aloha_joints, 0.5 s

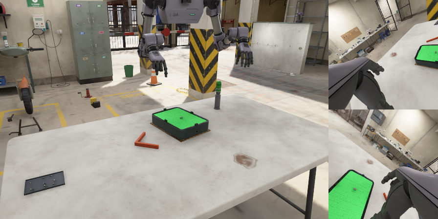R joints -14 7 131 11 -75 -4, 401 -270 322, 8 2 -100, 98 18 9, 58, tips 15 -3 124, 25 95 126, 5 44 74, -11 40 66, -27 38 59. L joints -16 23 135 27 -75 8, 386 276 346, 3 -13 -99, -97 21 -6, 96, tips 15 12 123, 26 -106 124, 5 -106 125, -16 -107 122, -39 -101 104. Torso joints 676. Base. Camera 1731 -655 641, -89 27 -37, 29 96 -1
[-0.281, 0.400, 2.359, 0.468, -1.305, 0.136, 1.00, 0.015, 0.012, 0.123, 0.026, -0.106, 0.124, 0.005, -0.106, 0.125, -0.016, -0.107, 0.122, -0.039, -0.101, 0.104, -0.241, 0.127, 2.279, 0.197, -1.306, -0.077, 0.60, 0.015, -0.003, 0.124, 0.025, 0.095, 0.126, 0.005, 0.044, 0.074, -0.011, 0.040, 0.066, -0.027, 0.038, 0.059, 0.676, 0.000, 0.000, 0.000]

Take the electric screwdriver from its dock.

[-0.451, 0.864, 2.220, 1.092, -0.863, 0.216, 1.00, 0.015, 0.012, 0.123, 0.026, -0.106, 0.125, 0.005, -0.107, 0.126, -0.016, -0.106, 0.121, -0.039, -0.101, 0.104, -0.241, 0.127, 2.279, 0.195, -1.306, -0.077, 0.60, 0.015, -0.003, 0.124, 0.025, 0.096, 0.126, 0.005, 0.044, 0.075, -0.011, 0.040, 0.067, -0.027, 0.038, 0.060, 0.676, 0.000, 0.000, 0.000]
